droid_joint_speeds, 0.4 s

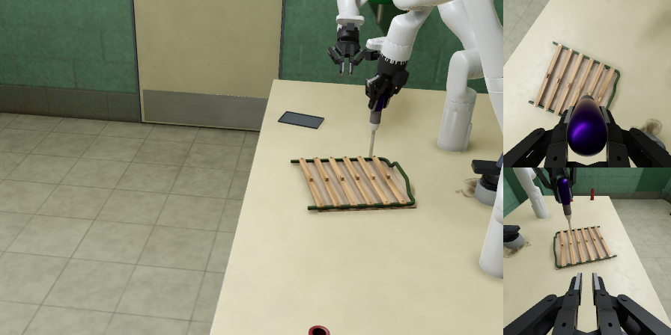R joints -65 43 -48 99 -22 73 121, 437 -338 249, 0 83 -56, 100 0 0, 15. L joints 10 24 -56 98 26 57 -21, 354 -27 264, 14 -18 -97, -80 -60 0, 36. Camera 543 1535 884, 9 -87 -48, -99 -12 3

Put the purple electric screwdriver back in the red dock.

[0.00, 0.00, 0.00, 0.00, 0.00, 0.00, 0.00, 0.82, -1.04, -0.30, -0.37, 0.31, -0.39, -0.10, 0.76, 1.00]
